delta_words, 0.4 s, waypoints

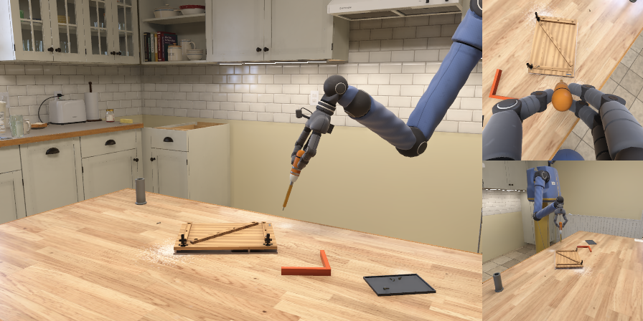R 193 273 1398, -41 91 -1, -5 -1 100, 17, tips 0 -25 175, 15 18 177, -15 12 176. Base. Camera 523, 0 19 98, 100 0 0

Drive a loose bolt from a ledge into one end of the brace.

R left 32 up 19 near 22 tipaway 1 tipright 16 close 15t500519492i500478490m500495499 B500500500
